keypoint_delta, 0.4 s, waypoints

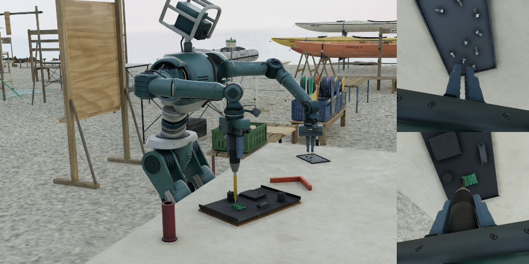R 112 416 1649, 1 100 0, 60 0 -80, 36. L 519 583 2341, 1 100 7, -98 0 20, 9. Base. Camera 1379, -1 20 98, 100 3 0

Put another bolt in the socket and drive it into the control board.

R500502501522500470479500528 L500500500495500501504500499 B500500500
